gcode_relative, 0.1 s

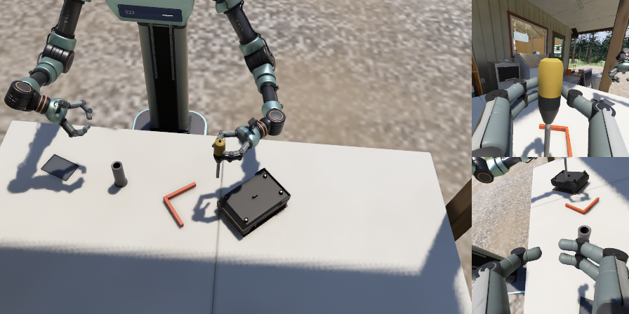R 521 -161 982, -7 82 -57, 97 -8 -22, 23, tips 0 -21 129, 12 19 130, -12 19 131. L 632 291 1034, 64 -76 9, -76 -64 0, 30, tips 0 23 144, 12 -24 146, -12 -24 146. Base. Camera 1479 285 2164, -59 4 -81, -3 100 7

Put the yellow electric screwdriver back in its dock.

T1 G91 G1 X-0.1 Y-1.0 Z0.2 A0.0 B0.0 C0.0 S23.9
T2 G91 G1 X-1.6 Y-22.7 Z0.3 A-0.1 B0.0 C-1.8 S15.1
